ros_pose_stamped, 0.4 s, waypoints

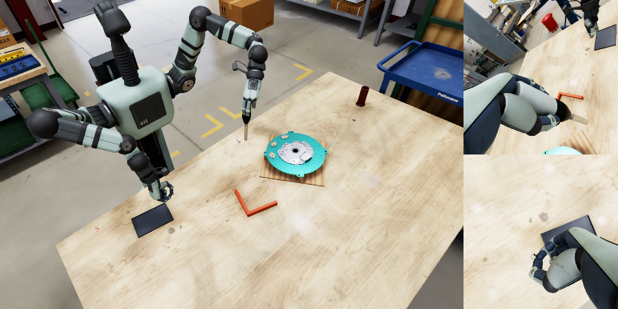R 447 -123 115, 5 71 -71, 25 -69 -68, 0, tips 15 35 90, 16 45 91, 6 38 53, -9 36 47. L 477 246 318, -2 -12 -99, -63 78 -8, 27, tips 14 -19 105, 21 -59 105, 6 -58 106, -9 -36 46. Base. Camera 1124 -329 983, -56 41 -72, 65 75 -7
right_pose: {position: {x: 0.4471, y: -0.1229, z: 0.1154}, orientation: {x: -0.918, y: -0.108, z: -0.069, w: 0.376}}
right_gripper: {position: 0.0000}
right_thumb: {thumb_x: 0.0149, thumb_y: 0.0349, thumb_z: 0.0900}
right_index: {index_x: 0.0158, index_y: 0.0450, index_z: 0.0912}
right_middle: {middle_x: 0.0057, middle_y: 0.0378, middle_z: 0.0529}
right_ring: {ring_x: -0.0088, ring_y: 0.0363, ring_z: 0.0468}
left_pose: {position: {x: 0.4766, y: 0.2464, z: 0.3176}, orientation: {x: 0.331, y: -0.942, z: 0.053, w: 0.029}}
left_gripper: {position: 0.0271}
left_thumb: {thumb_x: 0.0135, thumb_y: -0.0188, thumb_z: 0.1046}
left_index: {index_x: 0.0207, index_y: -0.0590, index_z: 0.1047}
left_middle: {middle_x: 0.0062, middle_y: -0.0581, middle_z: 0.1055}
left_ring: {ring_x: -0.0085, ring_y: -0.0363, ring_z: 0.0465}
base: {forward: 0.0000, left: 0.0000, turn_left: 0.000}

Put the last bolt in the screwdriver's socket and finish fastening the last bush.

right_pose: {position: {x: 0.4539, y: -0.0926, z: 0.1308}, orientation: {x: -0.815, y: -0.268, z: -0.186, w: 0.479}}
right_thumb: {thumb_x: 0.0171, thumb_y: 0.0448, thumb_z: 0.0840}
right_index: {index_x: 0.0180, index_y: 0.0350, index_z: 0.0844}
right_middle: {middle_x: 0.0057, middle_y: 0.0380, middle_z: 0.0534}
right_ring: {ring_x: -0.0088, ring_y: 0.0364, ring_z: 0.0475}
left_pose: {position: {x: 0.4747, y: 0.1691, z: 0.3402}, orientation: {x: 0.277, y: -0.958, z: 0.069, w: 0.033}}
left_gripper: {position: 0.0118}
left_thumb: {thumb_x: 0.0169, thumb_y: -0.0488, thumb_z: 0.0936}
left_index: {index_x: 0.0183, index_y: -0.0441, index_z: 0.1006}
left_middle: {middle_x: 0.0049, middle_y: -0.0437, middle_z: 0.0996}
left_ring: {ring_x: -0.0085, ring_y: -0.0362, ring_z: 0.0469}
base: {forward: 0.0000, left: 0.0001, turn_left: 0.000}
